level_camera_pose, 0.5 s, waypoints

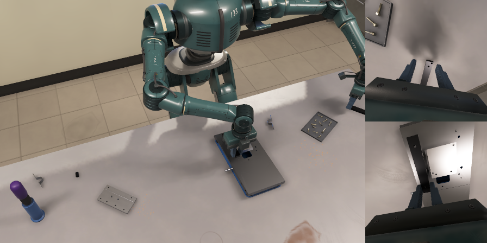R 200 1015 740, 0 100 1, 93 -1 36, 20. L 746 1051 1040, -1 100 0, 53 0 85, 50. Base. Camera 1091, 0 75 66, 100 0 0
R550754435500600501593499536020 L687763510499600500553500585050 B500500500

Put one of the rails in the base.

R551757435500600501593500536000 L687763510499600500554500584050
